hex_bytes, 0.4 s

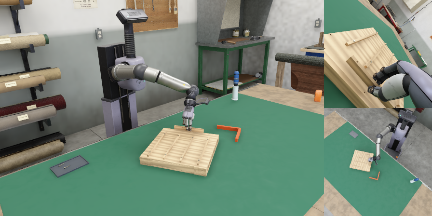R 117 587 1191, -3 100 -7, -35 -8 -93, 4, tips 13 31 104, 20 47 105, 6 47 106, -8 35 49. Base. Camera 654, -2 37 93, 100 4 0

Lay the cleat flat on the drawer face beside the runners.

8077FF801800800800FFF800800800800800800800800800800800800800800800
